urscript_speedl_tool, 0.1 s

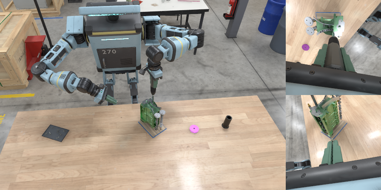R -176 966 872, 79 61 -7, -9 0 -100, 2. L 58 846 905, 1 100 0, -43 0 91, 31. Base. Camera 1191, 0 72 69, 100 0 0

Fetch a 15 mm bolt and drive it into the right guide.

speedl(in_tool([0.090, -0.011, 0.061, 0.00, 0.00, 0.00]), a=5) # right
rq_move(255) # right
speedl(in_tool([0.018, -0.007, -0.083, -0.03, 0.08, -0.01]), a=5) # left
rq_move(255) # left
set_base([0.000, 0.000, 0.00])
